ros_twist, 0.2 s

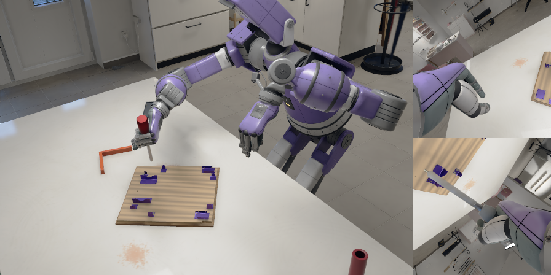R 690 -30 241, 97 -18 -15, 11 92 -37, 0, tips 35 64 102, 20 40 65, 6 39 65, -10 37 59. L 471 331 319, 0 0 -100, -97 -25 0, 5, tips 15 -32 124, 15 -62 125, 7 -44 74, -10 -41 66. Base. Camera 1052 1083 983, -43 -72 -55, -84 54 -6

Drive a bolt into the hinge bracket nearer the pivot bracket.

right_twist: {linear: {x: -0.015, y: 0.243, z: -0.005}, angular: {x: 0.27, y: -0.12, z: 0.91}}
right_gripper: {position: 0.000}
right_thumb: {thumb_x: 0.000, thumb_y: 0.000, thumb_z: 0.000}
right_index: {index_x: 0.000, index_y: 0.000, index_z: 0.000}
right_middle: {middle_x: 0.000, middle_y: 0.000, middle_z: 0.000}
right_ring: {ring_x: 0.000, ring_y: 0.000, ring_z: 0.000}
left_twist: {linear: {x: 0.000, y: 0.000, z: 0.000}, angular: {x: 0.00, y: 0.00, z: 0.00}}
left_gripper: {position: 0.005}
left_thumb: {thumb_x: 0.000, thumb_y: 0.000, thumb_z: 0.000}
left_index: {index_x: 0.000, index_y: 0.000, index_z: 0.000}
left_middle: {middle_x: 0.000, middle_y: 0.000, middle_z: 0.000}
left_ring: {ring_x: 0.000, ring_y: 0.000, ring_z: 0.000}
cmd_vel: {linear: {x: 0.000, y: 0.000}, angular: {z: 0.00}}
